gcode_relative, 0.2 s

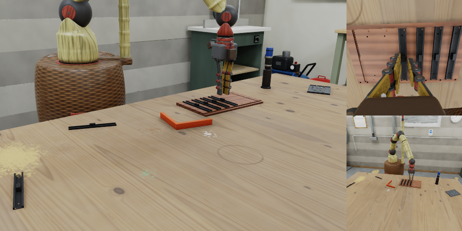R 229 561 59, 0 0 -100, 45 -89 0, 15. Base. Camera 1487 134 389, -93 17 -32, 18 98 2

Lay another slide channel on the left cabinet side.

G91 G1 X8.1 Y-20.3 Z14.0 A-0.3 B0.0 C3.3 S24.4
